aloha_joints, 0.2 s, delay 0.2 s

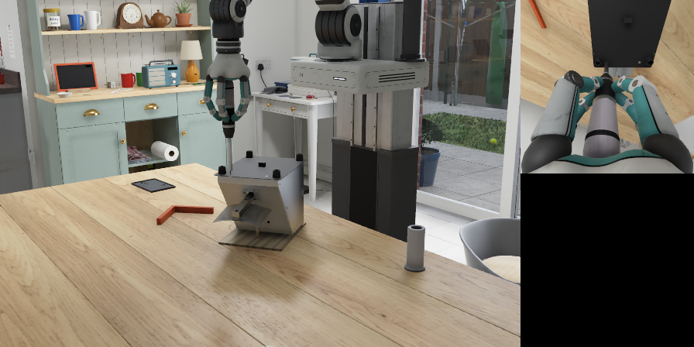R joints -20 29 103 -1 47 -51, 566 185 340, 2 -1 -100, 31 95 0, 24, tips 0 -24 146, 18 -1 145, 9 15 145, -12 15 146, -22 -6 146. Torso joints 835. Base. Camera 1339 1481 571, -54 -81 -24, -83 56 -2
[-0.353, 0.503, 1.795, -0.013, 0.826, -0.889, 0.15, 0.000, -0.024, 0.146, 0.018, -0.001, 0.145, 0.009, 0.015, 0.145, -0.012, 0.015, 0.146, -0.022, -0.006, 0.146, 0.835, 0.000, 0.000, 0.000]

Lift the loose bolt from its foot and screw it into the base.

[-0.354, 0.503, 1.799, -0.013, 0.822, -0.888, 0.06, -0.002, -0.001, 0.132, -0.003, -0.012, 0.134, 0.001, 0.007, 0.140, -0.004, -0.001, 0.136, 0.014, 0.000, 0.121, 0.835, 0.000, 0.000, 0.000]
